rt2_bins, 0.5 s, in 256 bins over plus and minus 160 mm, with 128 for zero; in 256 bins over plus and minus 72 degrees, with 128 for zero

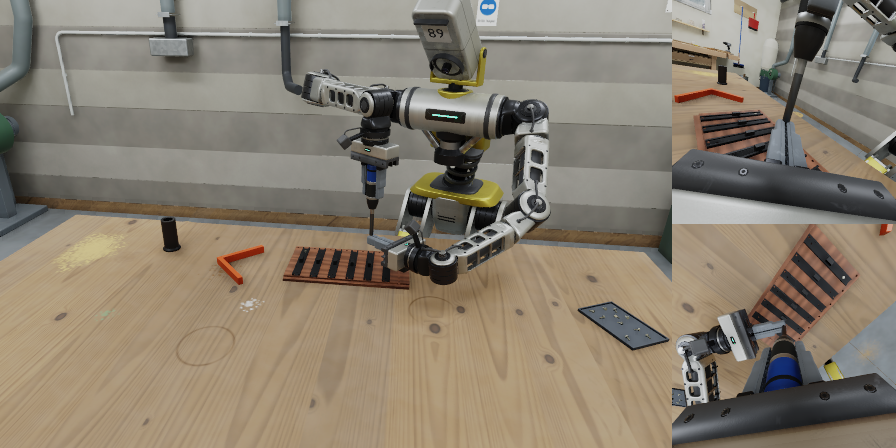R 479 -40 214, 0 0 -100, -26 -97 0, 31. L 482 -33 87, -26 -96 -2, -97 26 0, 1. Base. Camera 1491 454 623, -79 -46 -40, -51 86 1

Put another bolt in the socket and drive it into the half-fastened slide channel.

0 128 128 128 128 128 128 205 128 128 128 128 128 128 220 128 128 128
